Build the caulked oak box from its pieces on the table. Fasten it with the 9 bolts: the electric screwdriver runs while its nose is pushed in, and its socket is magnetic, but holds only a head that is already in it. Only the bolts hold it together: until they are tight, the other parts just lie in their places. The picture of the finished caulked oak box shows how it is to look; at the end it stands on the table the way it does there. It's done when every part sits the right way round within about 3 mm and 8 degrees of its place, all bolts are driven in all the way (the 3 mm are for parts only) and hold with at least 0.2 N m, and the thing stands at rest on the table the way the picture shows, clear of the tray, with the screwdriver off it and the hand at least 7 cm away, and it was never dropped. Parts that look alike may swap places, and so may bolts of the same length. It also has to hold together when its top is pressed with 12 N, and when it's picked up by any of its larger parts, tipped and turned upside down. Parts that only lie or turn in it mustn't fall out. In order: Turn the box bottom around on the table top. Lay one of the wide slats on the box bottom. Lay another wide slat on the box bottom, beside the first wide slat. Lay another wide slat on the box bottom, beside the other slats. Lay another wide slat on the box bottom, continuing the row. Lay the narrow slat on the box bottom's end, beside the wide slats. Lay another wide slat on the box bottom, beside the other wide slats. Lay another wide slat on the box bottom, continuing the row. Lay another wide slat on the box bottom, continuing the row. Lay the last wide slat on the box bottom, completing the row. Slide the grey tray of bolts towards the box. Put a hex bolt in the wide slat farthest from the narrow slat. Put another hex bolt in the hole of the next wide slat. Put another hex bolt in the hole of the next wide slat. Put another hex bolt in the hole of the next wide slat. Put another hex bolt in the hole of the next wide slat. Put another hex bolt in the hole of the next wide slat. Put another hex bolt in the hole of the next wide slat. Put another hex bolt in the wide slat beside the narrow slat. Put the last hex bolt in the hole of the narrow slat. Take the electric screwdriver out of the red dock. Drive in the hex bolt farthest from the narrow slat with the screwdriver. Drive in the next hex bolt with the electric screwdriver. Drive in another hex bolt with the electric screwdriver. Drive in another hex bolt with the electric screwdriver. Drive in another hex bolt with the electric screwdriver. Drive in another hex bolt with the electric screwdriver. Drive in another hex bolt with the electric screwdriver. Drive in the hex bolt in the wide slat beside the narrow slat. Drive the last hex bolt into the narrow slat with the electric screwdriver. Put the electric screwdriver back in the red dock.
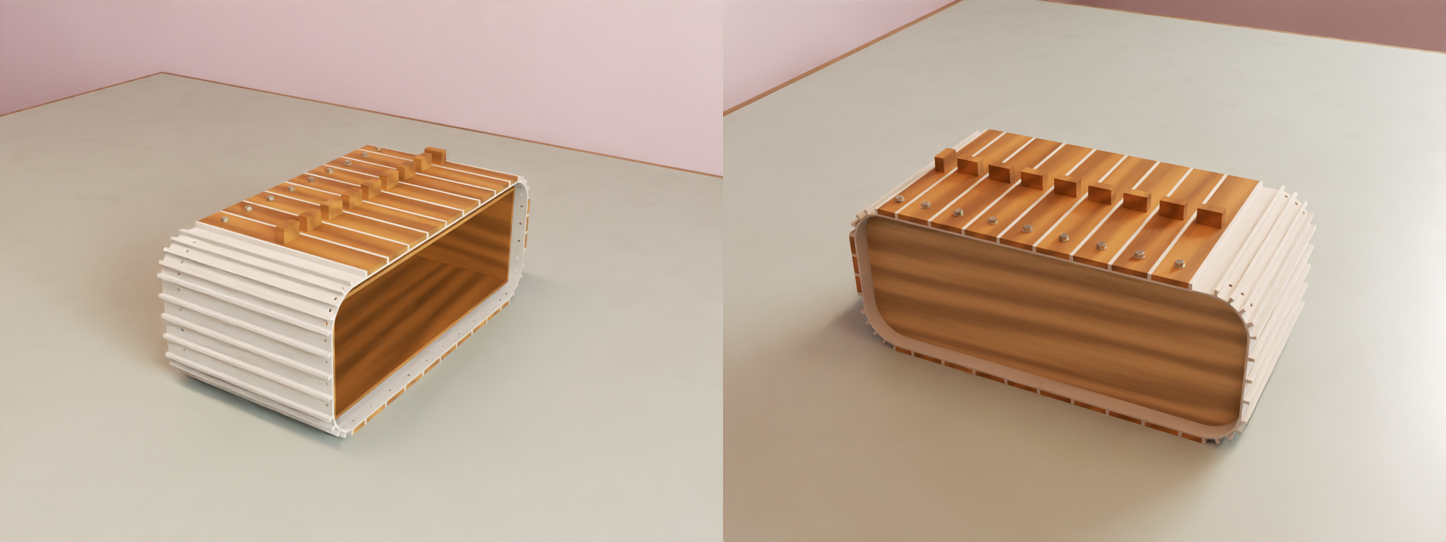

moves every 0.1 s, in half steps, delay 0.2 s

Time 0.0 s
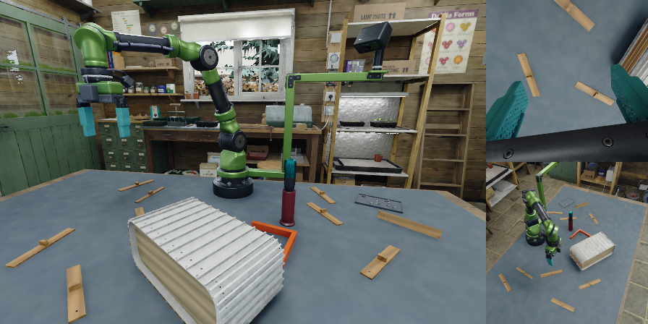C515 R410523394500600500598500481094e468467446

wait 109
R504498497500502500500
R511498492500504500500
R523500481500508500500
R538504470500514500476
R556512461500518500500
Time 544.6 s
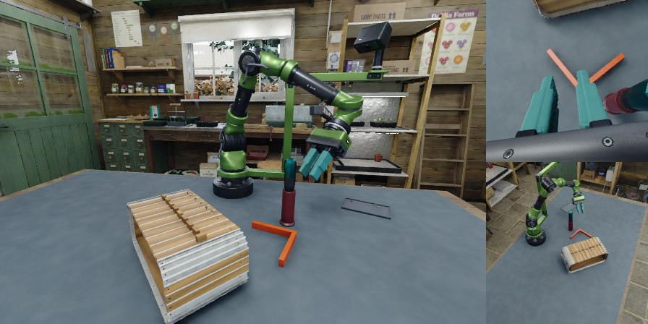C515 R546548384448577463441500581024e509472432

R582532560512474486500
R578536562514472487500
R575538563514470487500
R575536565513468488500
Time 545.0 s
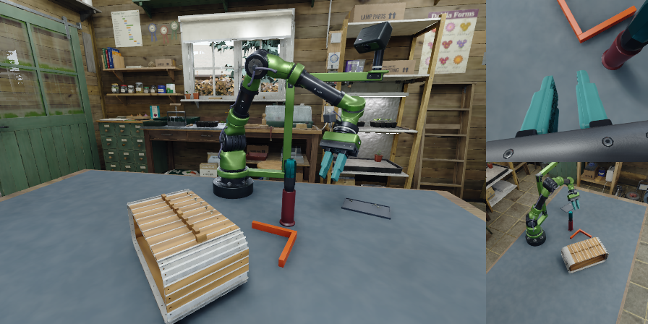C515 R564555398465585461425500567024e514474431

R574542562514466491500e530524481
R573546560515466492500
R570548561515462492500
R568548564515458492500
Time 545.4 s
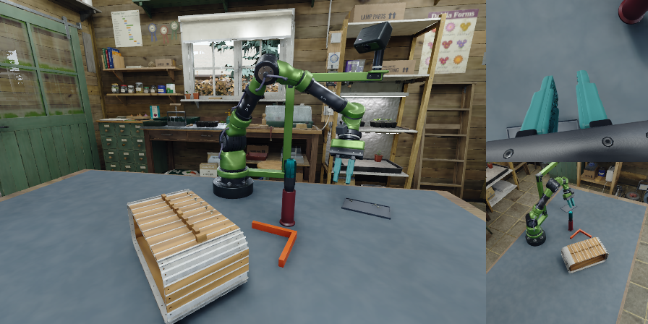C515 R580564412481591464411499546024e521479427

R566550565516454495500
R561550561515450497500
R551550553514446498500e531540480
R542546546514444498500
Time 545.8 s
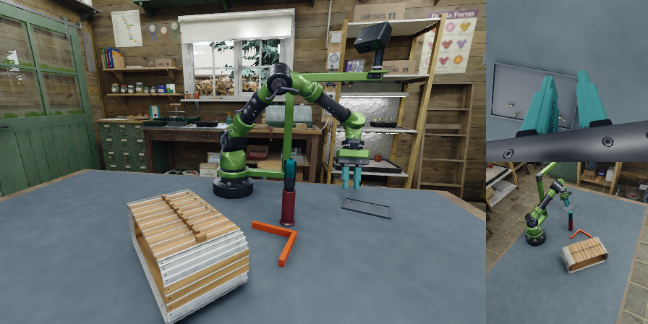C515 R595575426496596471401499512024e529487425

R530538533512450499500
R521530524509458500500
R512520515506468501500
R507512508503480499500
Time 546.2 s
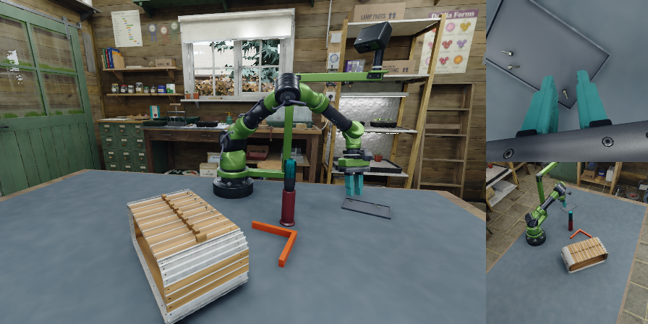C515 R602584434505598480404500474024e534494421

R503506504
R500502500500498500500
hold
hold
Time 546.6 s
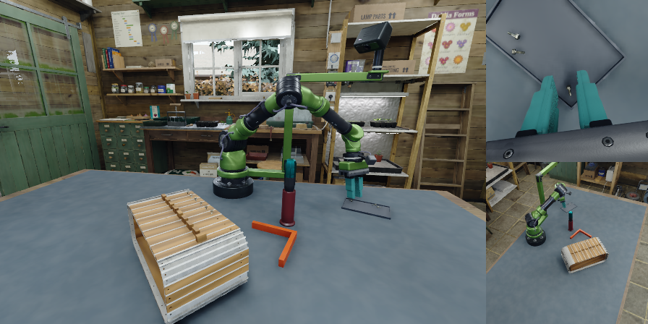C515 R603586435507598482406500465024e534495420

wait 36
R500500500500500500489
R500502500
R500504500
R500508500500502500500
R500510500
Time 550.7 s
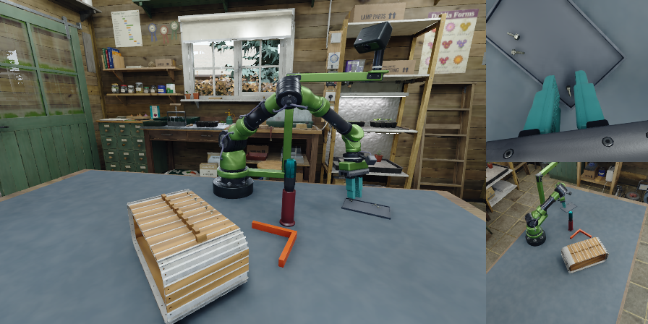C515 R603586435507598482406500465013e534495420

R500510500500502500500
R500510500
R500510500500502500500
R499510502
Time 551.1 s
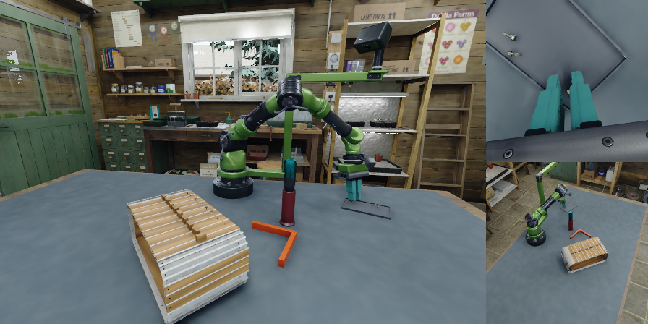C515 R603589435507598482406500466013e535496420

R499510502
R498508499
R498506499
R501504498
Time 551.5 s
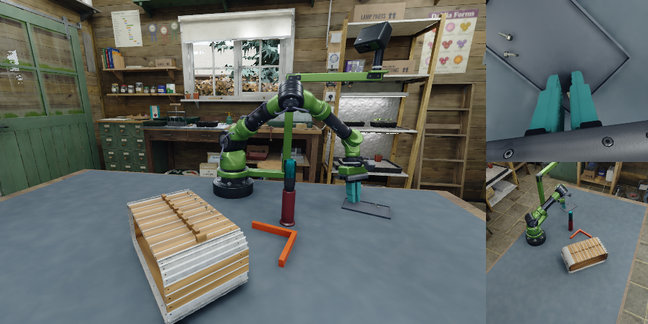C515 R603591435507598482406500467013e536497420

hold
R500502500500500500487
hold
hold
hold
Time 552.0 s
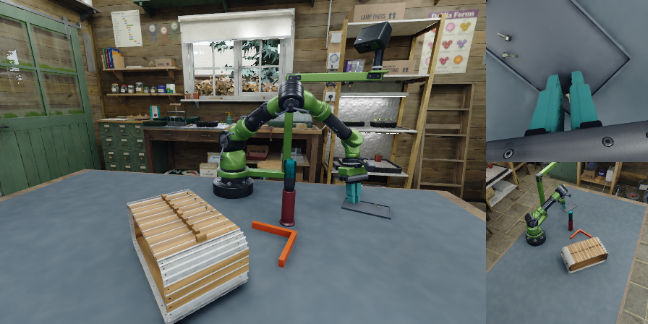C515 R603591435506598482406500467013e536497420

hold
hold
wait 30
R501496498
R501490498
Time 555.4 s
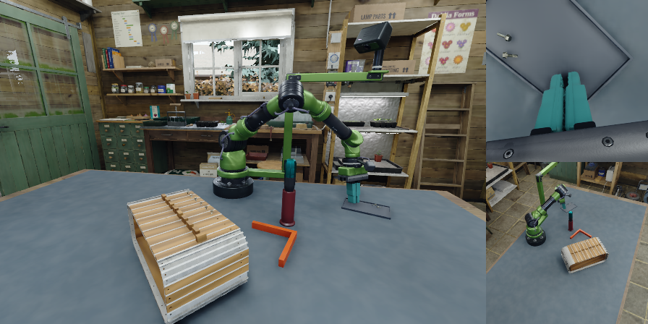C515 R603591435507598482406500467006e536497420

R497478496500504500500e490494497
R495466493500508500500
R489454486496520498500
R481442479492532498500
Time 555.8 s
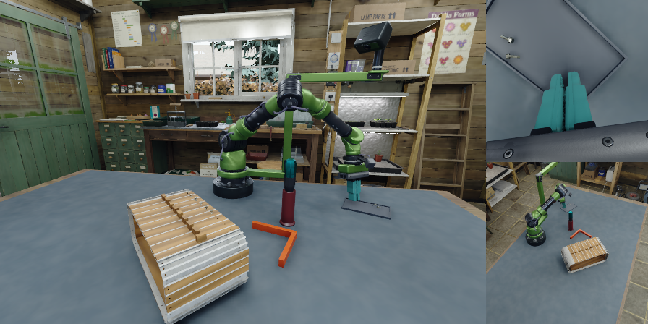C515 R602586434506598482405500470006e534495420

R469438468489542499500
R458440458487552500500
R451444446486554502500
R442446437485550503500e465466516
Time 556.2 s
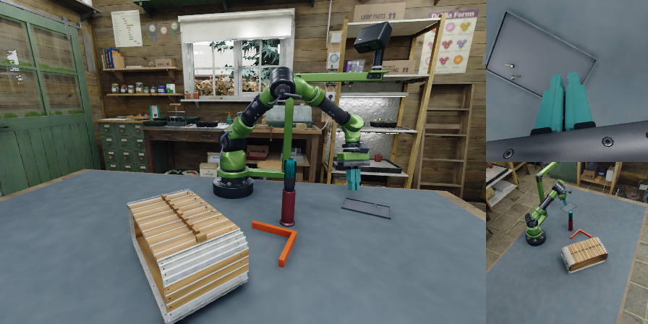C515 R596573427500596473400501501006e527485424

R439450435484546505500
R435456438484542505500
R433460434483540507500
R430462430484536510500
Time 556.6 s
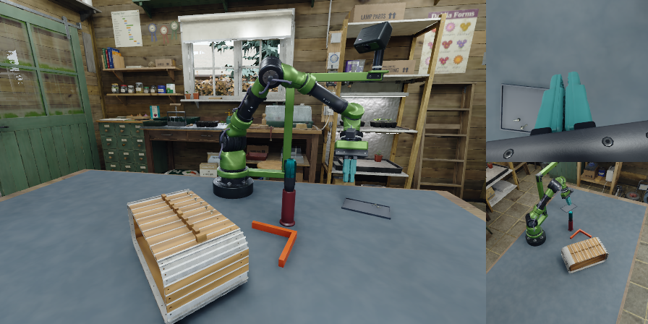C515 R582562413486592464407500536006e519478428

R427462431486532511500
R424464434486530511500e470484510
R424468438486528511500
R422470442485528512500
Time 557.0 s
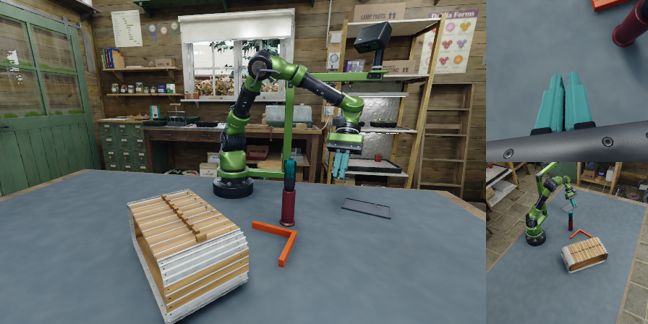C515 R566553398470586459420500559006e512473431

R418472445484526514500
R416474446486526515500
R415474443487524516500
R416478441486522518500
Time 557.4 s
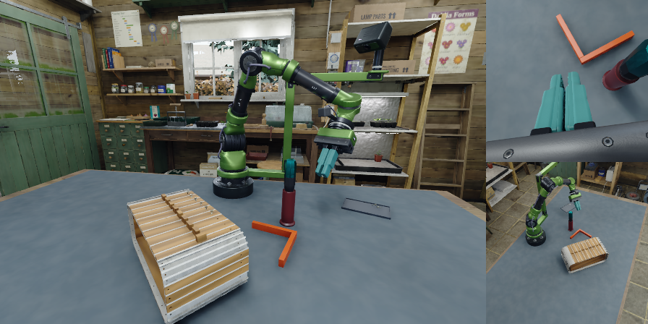C515 R548547385453578458434500575006e508471434

R415482443486522520500
R415484447485522521500
R411488450485520524500
R408492451486520527500e495512475
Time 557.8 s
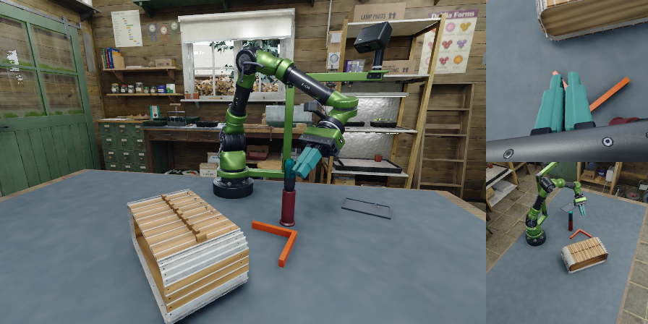C515 R528543373435565460448500585006e506471432

R407496453485520528500
R408500455484518532500
R410508461485516537500
R412516466486516540500
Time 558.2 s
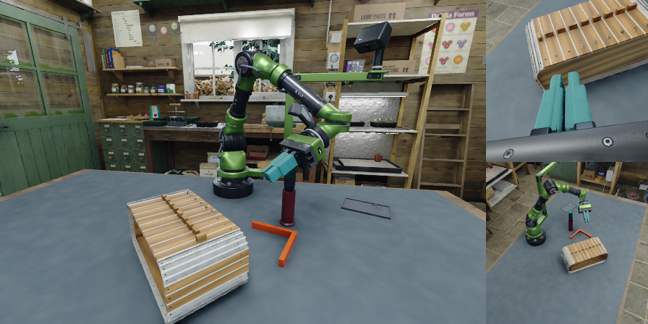C515 R507542362418545465461500592006e506474426

R423530470485514542500
R437540474486510540500
R453540483488506532500
R469534491493504523500
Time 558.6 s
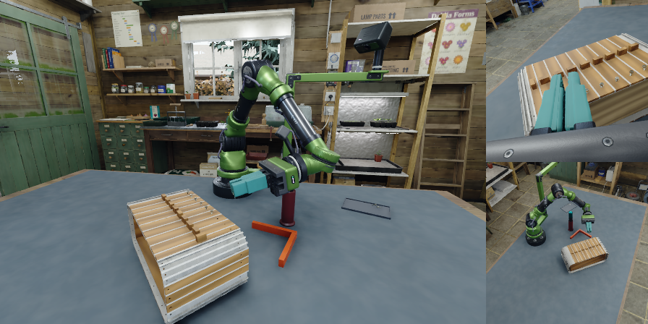C515 R490548355405513472472500596006e512485415

R483522494497502514500
R492512494499500506500
R496506495
hold
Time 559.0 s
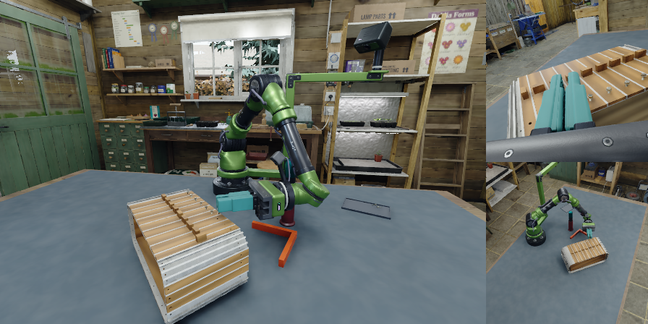C515 R485553353404500473473500596006e516492410

hold
hold
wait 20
R500502500499500497500
R500504500496500495500
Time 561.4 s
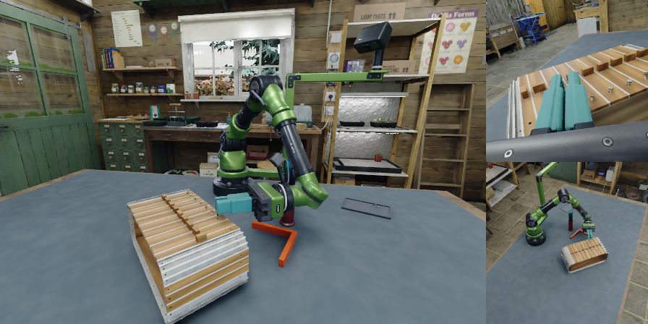C515 R485553353404500473473500596006e516492410

R500504500497500496500
R499506502
R499506502e492504494
R500506500
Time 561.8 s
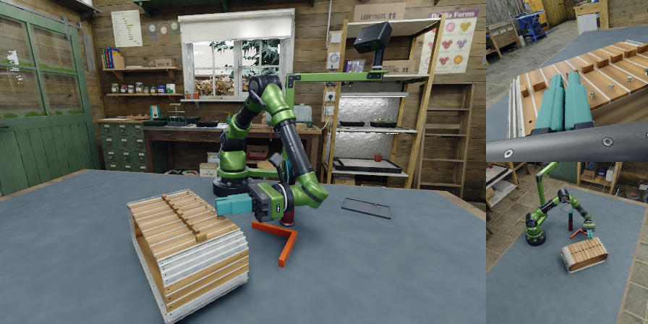C515 R485554353404502473473502596006e515492410

R499504497
R500502496
hold
R503500499
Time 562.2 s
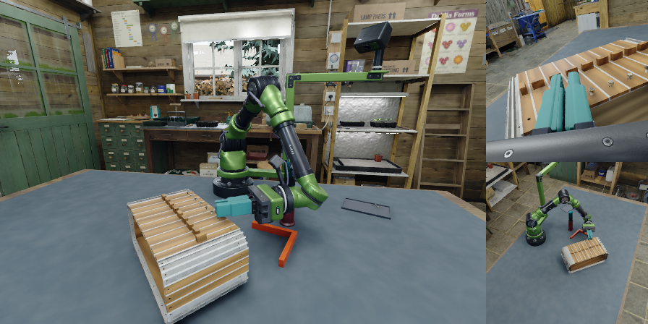C515 R485555353404502473473502596006e514493409

R504500502
R503500504
R498500504
R495500504
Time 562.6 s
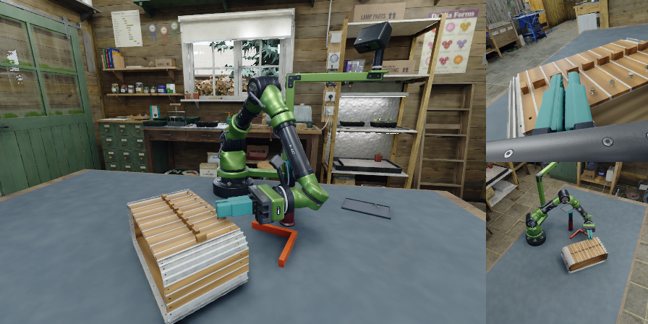C515 R485555353404502473473502596006e514493409

R495500502
R496500500
R496500498
R497500496
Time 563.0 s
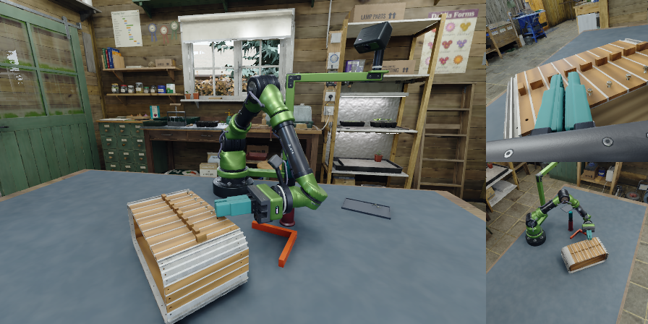C515 R484555354404502473473502596006e514493409

R500500496
R504500497
hold
R501500503
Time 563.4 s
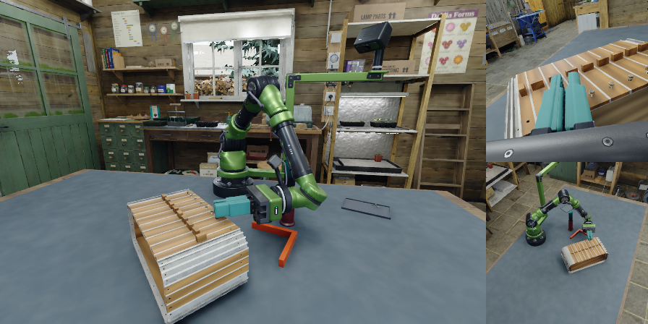C515 R485555353404502473473502596006e514493409

hold
hold
hold
hold
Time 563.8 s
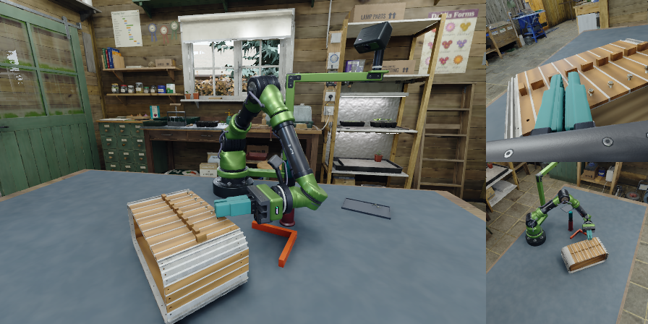C515 R485555353404502473473502596006e514493409

hold
hold
R500502500
R500504500
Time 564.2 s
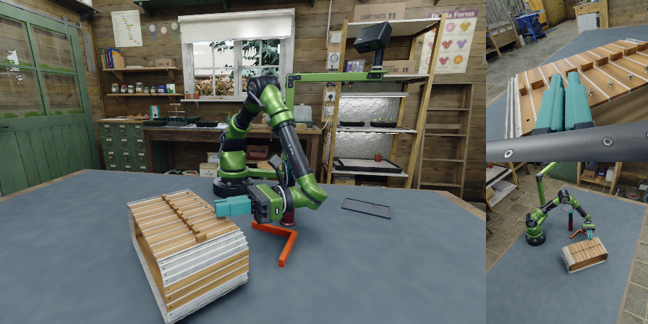C515 R485555353404502473473502596006e514493409

R500508500501500503500
R501510498503500504500
R501512498504500502514
R500512500503500499506
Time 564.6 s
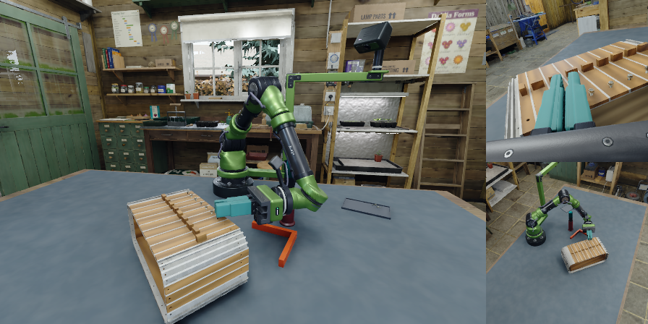C515 R485555353404500473473501596006e515494409

hold
hold
hold
hold
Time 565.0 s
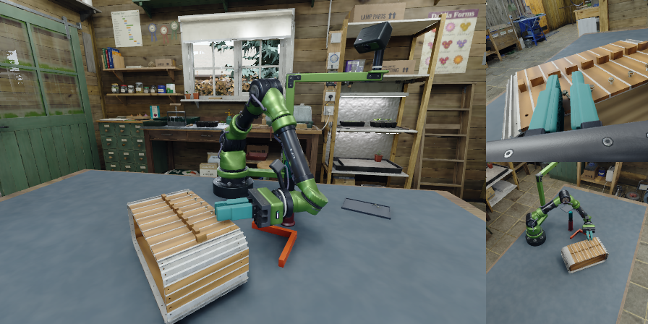C515 R485557353404500473473500596012e515495408

hold
hold
hold
hold
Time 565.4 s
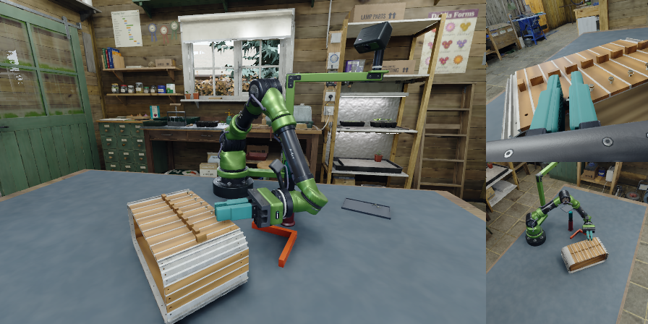C515 R485557353404500473473500596012e515495408

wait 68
R500498500
R500494500
R500490500
R502486501500500500532
R502484501
R502484501
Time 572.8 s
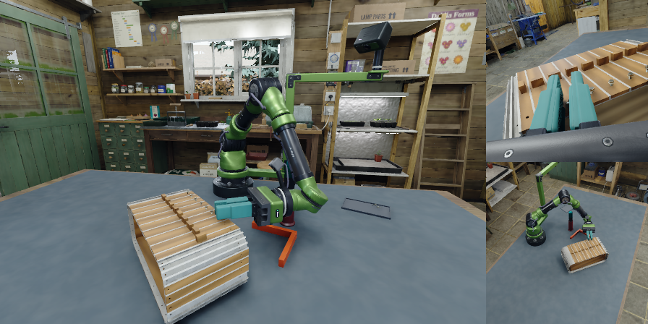C515 R485555353404500473473500596012e515493409

R500486500
R500490500
R500492500
R500494500
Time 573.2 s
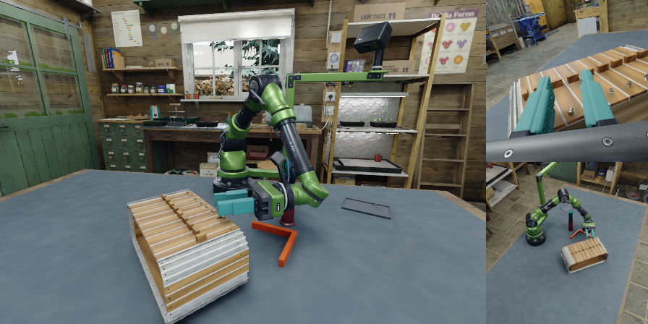C515 R485552353404500473473500596044e515491410

hold
hold
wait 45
R500496500501500498500
R500490500502502496500
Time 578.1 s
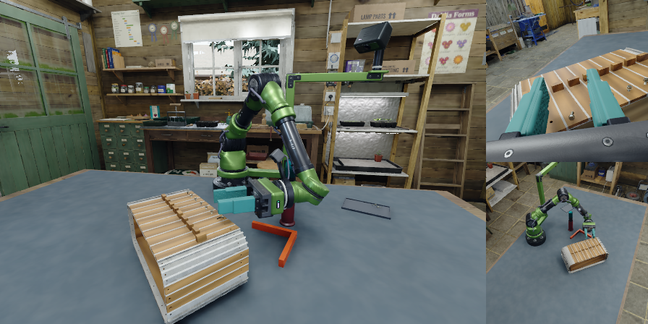C515 R485551353404500473473500596044e515491411

R498482499503504490500
R498474499505508478500
R498472504508514466500
R498474508509520455500
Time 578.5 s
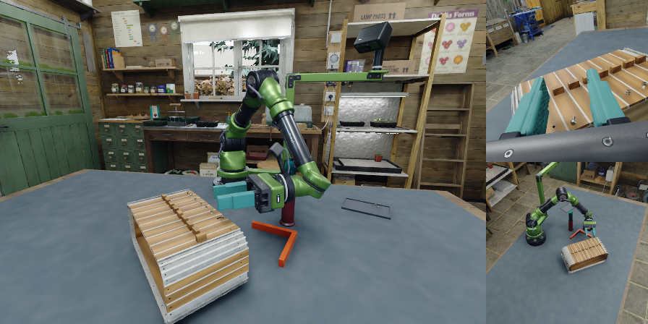C515 R485547353403510477477500597044e512487413

R499478515507528452480
R501486525504534453500e455478513
R503492533501538454500
R502496535497542458500
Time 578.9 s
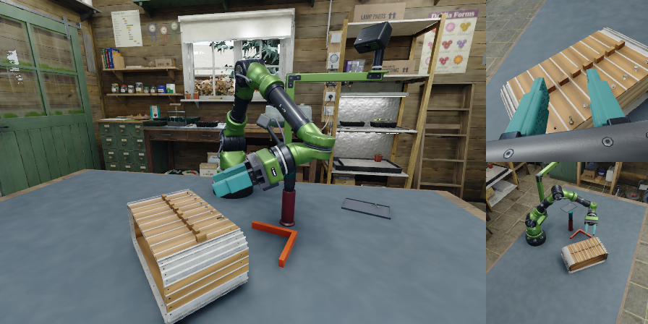C515 R485543357410544497497500600038e502480417

R505500534492546462500
R507504535490550466500
R507506535490552470500
R505508534489554474500
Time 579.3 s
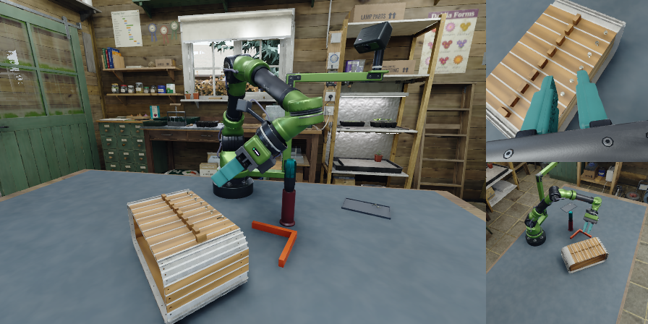C515 R486543364431569522532501595024e496478419

R507508530487556478500
R509510522486556479500
R508512515484556483500
R507512508484558487500
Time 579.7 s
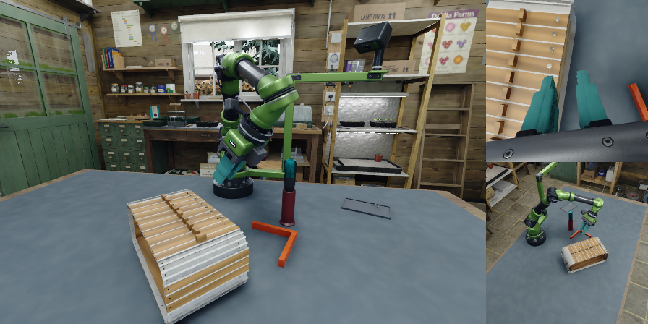C515 R488544371459583538568500573024e489476420

R507512504485558490500
R505512498486558493500
R506512492485558494500e475498505
R508512488487560495500
